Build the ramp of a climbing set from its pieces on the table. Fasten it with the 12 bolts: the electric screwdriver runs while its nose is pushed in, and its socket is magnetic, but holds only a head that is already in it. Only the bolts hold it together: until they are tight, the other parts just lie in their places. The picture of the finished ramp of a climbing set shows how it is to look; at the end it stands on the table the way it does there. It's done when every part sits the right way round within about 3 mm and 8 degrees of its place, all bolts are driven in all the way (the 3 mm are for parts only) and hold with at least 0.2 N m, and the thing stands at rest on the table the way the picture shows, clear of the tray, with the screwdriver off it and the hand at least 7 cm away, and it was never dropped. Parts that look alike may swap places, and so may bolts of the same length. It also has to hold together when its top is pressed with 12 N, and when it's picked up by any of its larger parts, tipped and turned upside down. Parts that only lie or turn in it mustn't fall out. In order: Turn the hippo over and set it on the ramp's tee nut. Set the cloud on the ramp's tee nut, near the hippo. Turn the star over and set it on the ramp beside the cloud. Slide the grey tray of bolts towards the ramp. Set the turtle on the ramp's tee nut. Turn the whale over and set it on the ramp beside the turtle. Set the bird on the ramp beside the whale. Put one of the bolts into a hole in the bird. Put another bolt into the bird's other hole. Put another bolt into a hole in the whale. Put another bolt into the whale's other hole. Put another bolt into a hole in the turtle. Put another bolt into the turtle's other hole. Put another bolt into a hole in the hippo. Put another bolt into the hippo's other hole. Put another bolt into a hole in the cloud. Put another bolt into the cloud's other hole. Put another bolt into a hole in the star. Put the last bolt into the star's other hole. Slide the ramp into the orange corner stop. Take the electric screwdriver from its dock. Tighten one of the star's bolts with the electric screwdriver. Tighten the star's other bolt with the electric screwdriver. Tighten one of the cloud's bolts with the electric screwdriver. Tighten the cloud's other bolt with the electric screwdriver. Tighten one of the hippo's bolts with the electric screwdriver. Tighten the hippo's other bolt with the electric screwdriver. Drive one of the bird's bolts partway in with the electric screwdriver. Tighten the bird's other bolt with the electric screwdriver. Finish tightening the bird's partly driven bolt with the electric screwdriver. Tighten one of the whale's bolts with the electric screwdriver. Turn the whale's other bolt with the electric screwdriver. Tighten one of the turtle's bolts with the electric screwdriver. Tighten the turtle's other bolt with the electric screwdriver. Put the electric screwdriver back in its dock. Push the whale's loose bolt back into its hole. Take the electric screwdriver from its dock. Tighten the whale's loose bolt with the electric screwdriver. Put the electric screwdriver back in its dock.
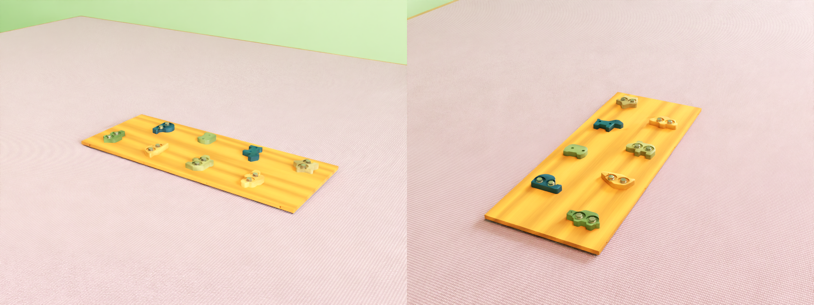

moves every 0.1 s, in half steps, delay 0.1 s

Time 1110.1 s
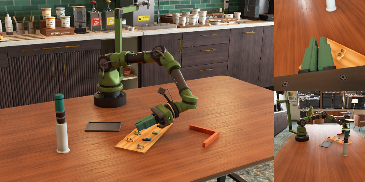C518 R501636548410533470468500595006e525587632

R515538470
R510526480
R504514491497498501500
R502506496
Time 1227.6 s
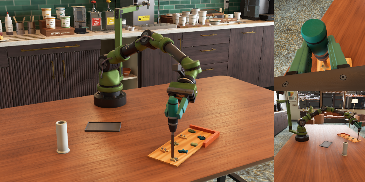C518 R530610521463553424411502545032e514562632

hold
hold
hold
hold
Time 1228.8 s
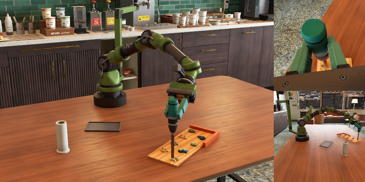C518 R530610521463553424411502545032e514562632

hold
R499512502
hold
hold
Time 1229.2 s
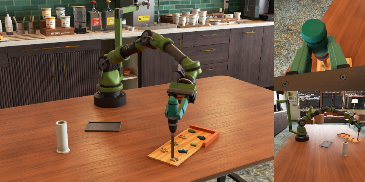C518 R530610521463553424411502545032e514562632

hold
hold
hold
hold
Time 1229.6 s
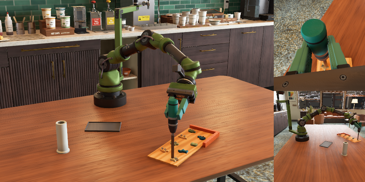C518 R530610521463553424411502545032e514562632

hold
hold
R500512500
hold
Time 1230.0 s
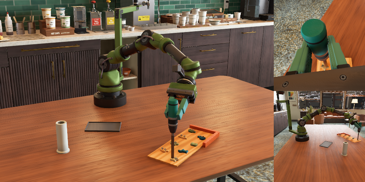C518 R530610521463553424411502545032e514562632

R499510502
hold
hold
hold
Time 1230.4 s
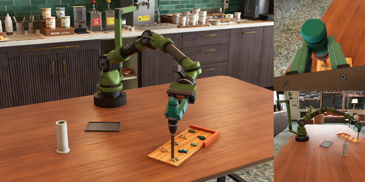C518 R530610521463553424411502545032e514563632

hold
hold
R499510502
hold
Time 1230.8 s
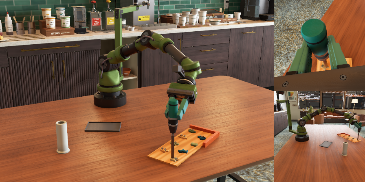C518 R530611521463553424410502544032e514563632

hold
hold
hold
R499512502
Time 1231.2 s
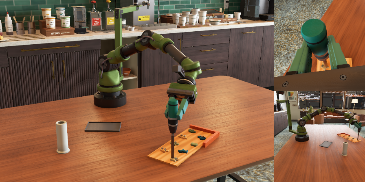C518 R530611521463553424411502545032e515563632

hold
hold
hold
hold
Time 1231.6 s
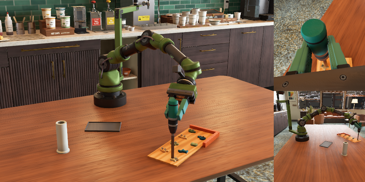C518 R530611521463553424411502545032e515563632

hold
hold
hold
hold
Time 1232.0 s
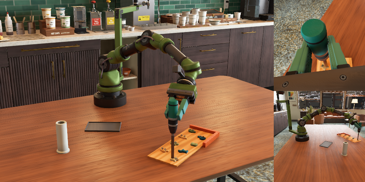C518 R530611521463553424411502545032e515563632

hold
hold
hold
hold
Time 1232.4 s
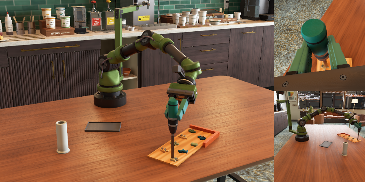C518 R530611521463553424411502545032e515563632

hold
hold
hold
hold
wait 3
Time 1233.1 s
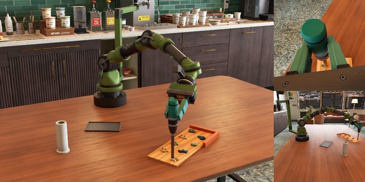C518 R530611521463553424411502545032e515563632

hold
hold
hold
hold
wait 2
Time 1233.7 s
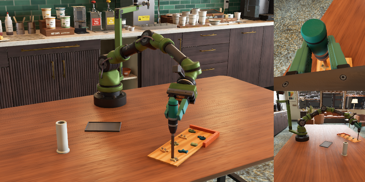C518 R530611521463553424411502545032e515563632

hold
hold
hold
hold
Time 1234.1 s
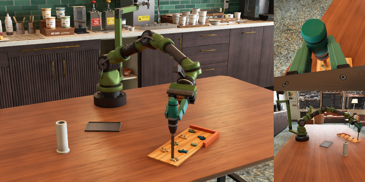C518 R530611521463553424411502545032e515563632

hold
hold
hold
hold
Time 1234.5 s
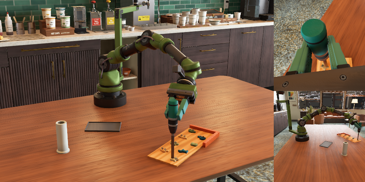C518 R530611521463553424411502545032e515563632

hold
hold
hold
hold
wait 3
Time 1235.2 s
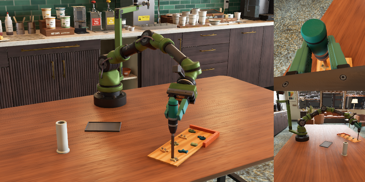C518 R530611521463553424411502545032e515563632

hold
hold
hold
hold
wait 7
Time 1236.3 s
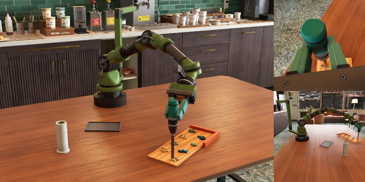C518 R530611521463553424411502545032e515563632

hold
hold
hold
hold
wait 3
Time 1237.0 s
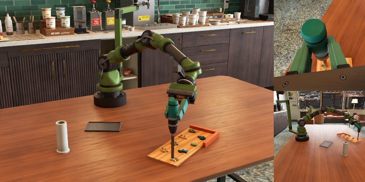C518 R530611521463553424411502545032e515563632

hold
hold
hold
hold
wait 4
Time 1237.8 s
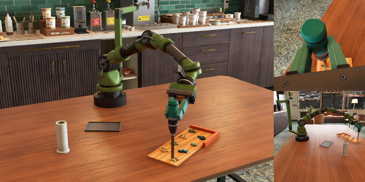C518 R530611521463553424411502545032e515563632

hold
R501506503499500502500
R503500508496500503500
R509500518490500506500
R517504529482500513500
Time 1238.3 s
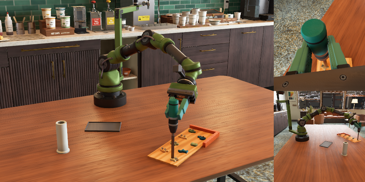C518 R530610522462551423411502545032e515562633

R526508538478502518500
R527510540475502519500
R527512540475500519500
R526514538478500518500
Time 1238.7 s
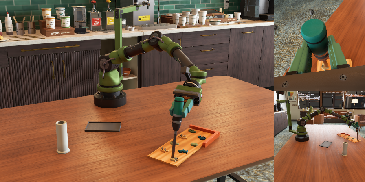C518 R536611530456528414411498545032e527569645

R525518535478502518500
R523520534479502516500
R516512526486500511500
R507500513496500504500
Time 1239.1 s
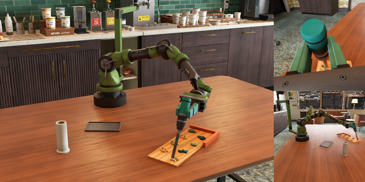C518 R541614537454504411411494546032e534580652

R500488500504500497500
R495478493507500495500
R486470488513500491500
R475462488521500486500
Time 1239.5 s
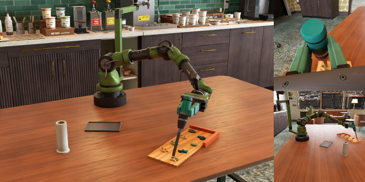C518 R541611537454508412411494546032e532574651

R465466494526500484500
R461480503527500482500
R460490505526502484500
R460494505526502484500
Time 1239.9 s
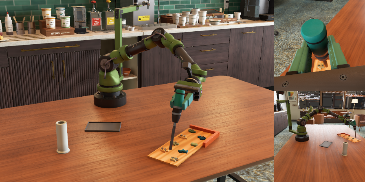C518 R533606537457531415411498545032e523558649

R462496499525500481500
R463498493524500483500
R475498492517500488500
R491500496
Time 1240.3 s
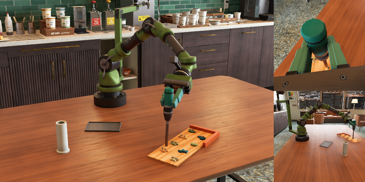C518 R525605536461551423411500545032e513549645

R500502500
hold
R502502501
hold
